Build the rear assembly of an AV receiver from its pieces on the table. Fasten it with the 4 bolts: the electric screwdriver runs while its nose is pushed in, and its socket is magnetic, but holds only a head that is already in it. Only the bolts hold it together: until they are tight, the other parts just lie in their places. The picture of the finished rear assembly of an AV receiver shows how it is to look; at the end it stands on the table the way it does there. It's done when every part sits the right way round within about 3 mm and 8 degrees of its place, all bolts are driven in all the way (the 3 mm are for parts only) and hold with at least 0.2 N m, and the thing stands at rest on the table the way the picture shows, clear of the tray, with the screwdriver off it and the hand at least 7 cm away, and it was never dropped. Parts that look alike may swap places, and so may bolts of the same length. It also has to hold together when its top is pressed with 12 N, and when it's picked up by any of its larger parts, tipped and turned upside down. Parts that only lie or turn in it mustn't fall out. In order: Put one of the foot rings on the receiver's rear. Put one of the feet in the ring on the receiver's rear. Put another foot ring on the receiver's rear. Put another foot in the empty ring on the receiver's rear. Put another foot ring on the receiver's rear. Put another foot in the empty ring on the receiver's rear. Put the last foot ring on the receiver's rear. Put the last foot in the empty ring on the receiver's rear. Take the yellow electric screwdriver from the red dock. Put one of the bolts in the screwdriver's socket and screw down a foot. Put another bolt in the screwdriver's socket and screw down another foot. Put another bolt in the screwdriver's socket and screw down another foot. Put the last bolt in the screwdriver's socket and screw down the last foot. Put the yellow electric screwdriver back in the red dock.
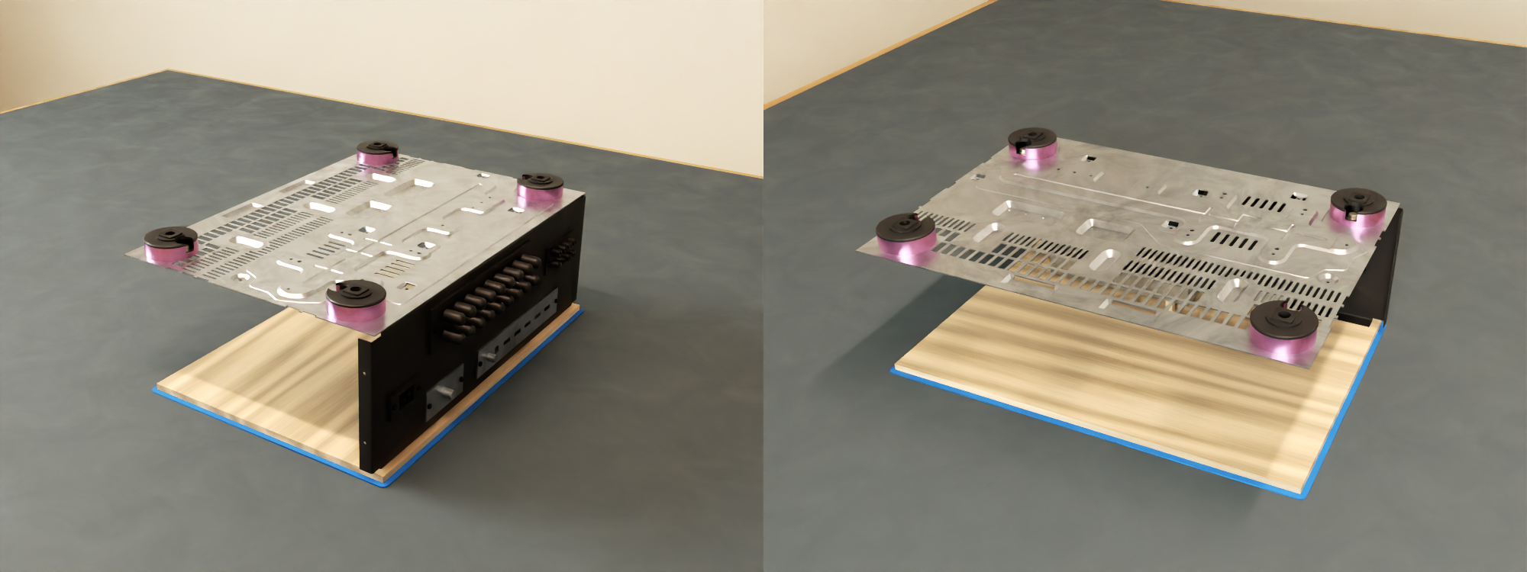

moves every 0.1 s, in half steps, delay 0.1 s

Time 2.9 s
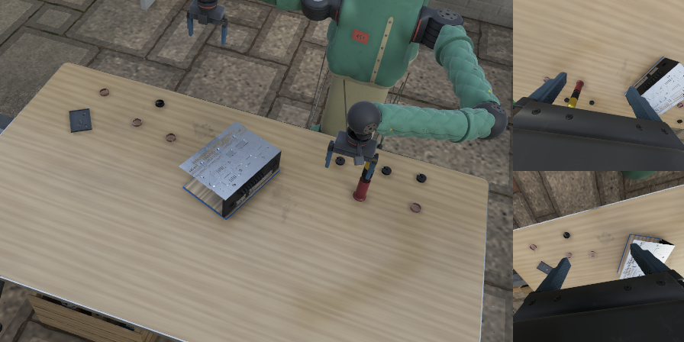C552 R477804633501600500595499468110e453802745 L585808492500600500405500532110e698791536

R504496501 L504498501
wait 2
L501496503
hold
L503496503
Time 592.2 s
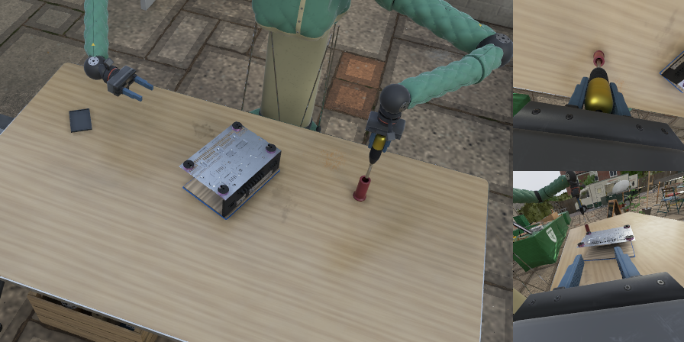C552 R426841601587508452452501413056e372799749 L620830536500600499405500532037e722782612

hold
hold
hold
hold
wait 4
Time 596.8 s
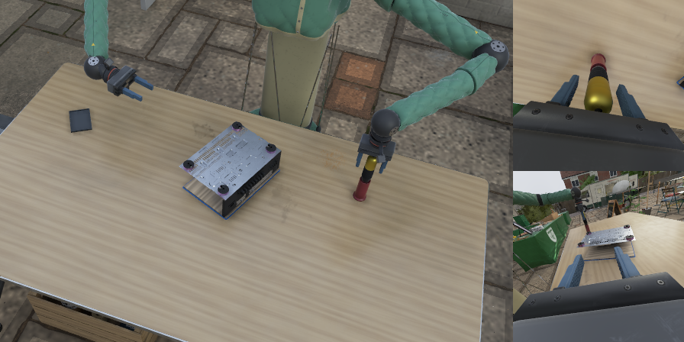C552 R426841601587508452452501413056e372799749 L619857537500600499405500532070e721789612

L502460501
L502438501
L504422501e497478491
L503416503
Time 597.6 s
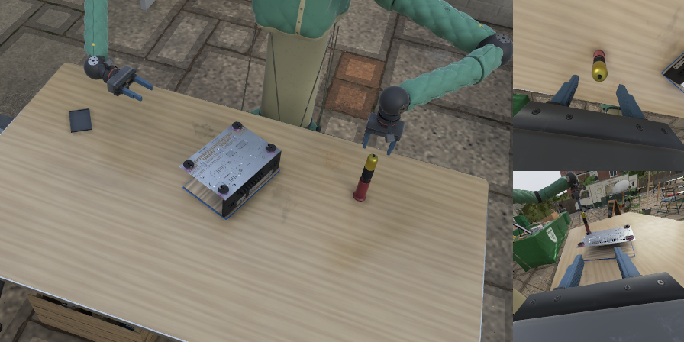C552 R426841601587508452452500413056e372800749 L620832537500600499405500532070e722783612

hold
hold
hold
hold
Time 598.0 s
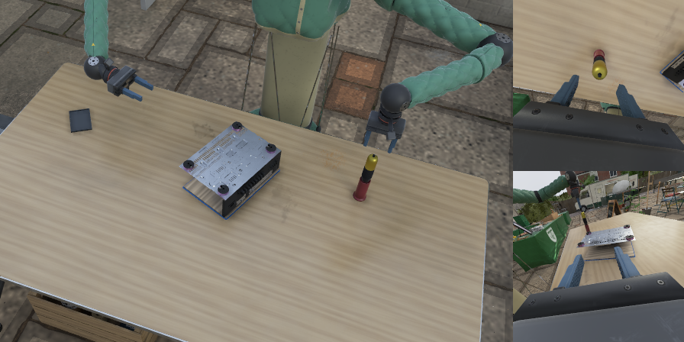C552 R426841601587508452452501413056e372800749 L620830536500600500405500532070e722782612

hold
L501498503
hold
hold
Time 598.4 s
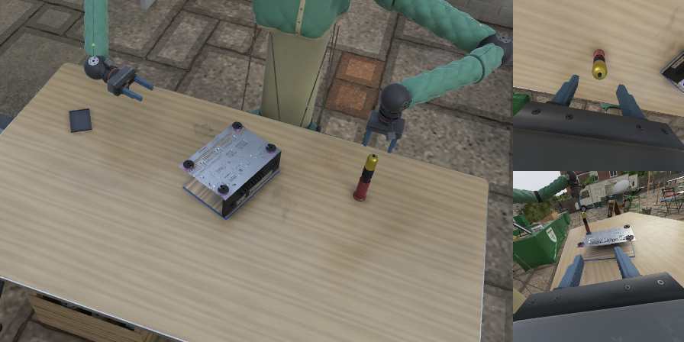C552 R426841601587508452452501413056e372800749 L620830537500600500405500532070e722782612

hold
hold
hold
hold
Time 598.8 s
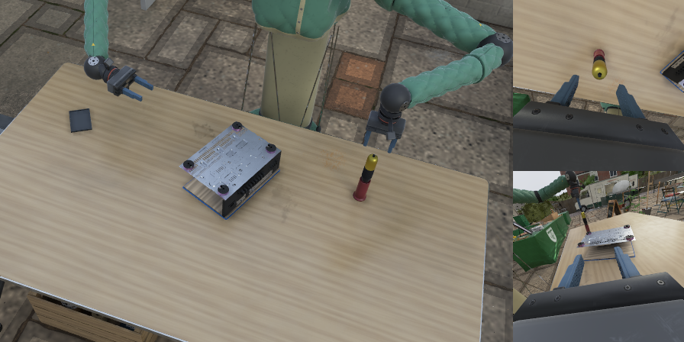C552 R426841601587508452452501413056e372800749 L620831537500600500405500532070e722782612

done
